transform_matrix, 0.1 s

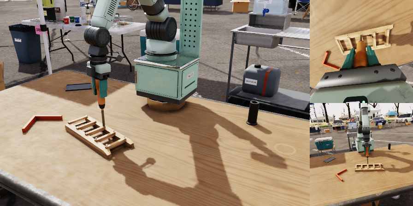R 414 -71 185, 3 0 -100, 27 96 1, 34. Camera 1232 675 616, -78 -47 -40, -52 86 0
matrix: -0.963 0.267 0.032 0.414 0.267 0.964 -0.004 -0.071 -0.032 0.005 -0.999 0.185; gripper: 0.034

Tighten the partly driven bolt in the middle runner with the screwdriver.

matrix: -0.963 0.267 0.038 0.414 0.267 0.964 -0.005 -0.071 -0.038 0.006 -0.999 0.181; gripper: 0.000
